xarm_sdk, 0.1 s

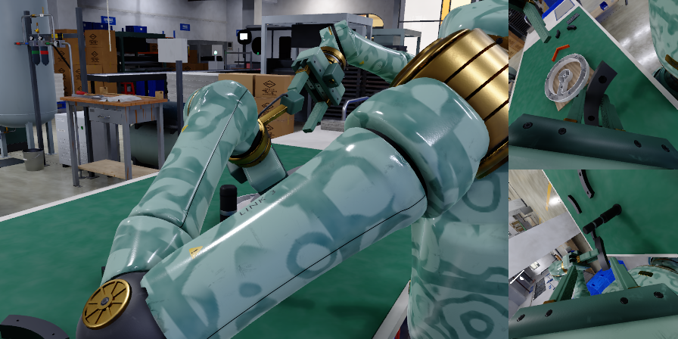R 402 -83 315, 0 79 -61, -30 -58 -76, 60. L 365 43 219, 0 -80 -60, -70 43 -57, 27. Base. Camera 33 648 417, 52 -82 -25, -84 -54 1
right.set_servo_cartesian([402.3, -82.6, 314.7, -128.9, 13.9, -10.7])
right.set_gripper_position(462)
left.set_servo_cartesian([365.3, 42.9, 219.1, -136.4, -33.9, -149.4])
left.set_gripper_position(212)
base.move(0.0, 0.0, 0.0)

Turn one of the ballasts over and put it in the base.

right.set_servo_cartesian([402.0, -79.0, 318.1, -120.3, 18.0, -9.8])
right.set_gripper_position(485)
left.set_servo_cartesian([373.1, 35.7, 244.3, -125.6, -35.2, -157.3])
left.set_gripper_position(134)
